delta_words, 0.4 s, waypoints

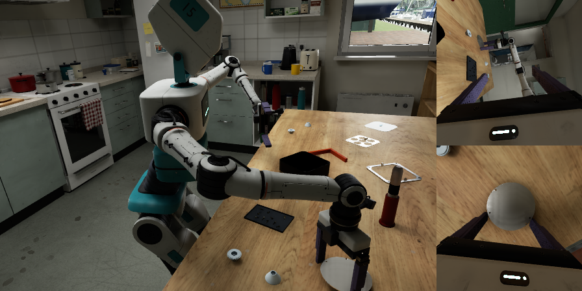R 278 629 586, 0 100 0, 33 0 -94, 120. L 179 408 1116, -1 0 -100, -2 -100 0, 128. Base. Camera 650, -2 39 92, 100 5 0

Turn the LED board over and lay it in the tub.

R left 6 up 43 away 33 tipaway 6 cw 2 close 10 L left 1 down 27 close 59 B500500500
